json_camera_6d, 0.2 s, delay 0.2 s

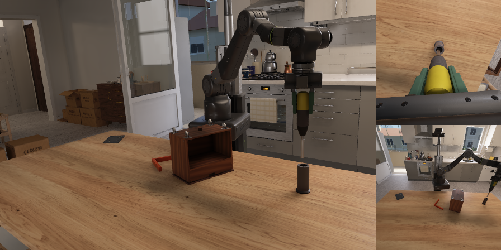R 376 -50 1035, 7 97 23, 91 3 -42, 38. Base. Camera 503, -7 -97 -23
{"arm": {"position": [0.376, -0.050, 1.035], "rotation": [0.416, -0.244, 0.876, 0.906, 0.032, -0.422], "gripper": 0.038}, "base": [0.000, 0.000, 0.000]}

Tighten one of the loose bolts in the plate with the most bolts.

{"arm": {"position": [0.330, -0.125, 1.067], "rotation": [0.224, -0.246, 0.943, 0.972, -0.015, -0.235], "gripper": 0.028}, "base": [0.000, 0.000, 0.000]}
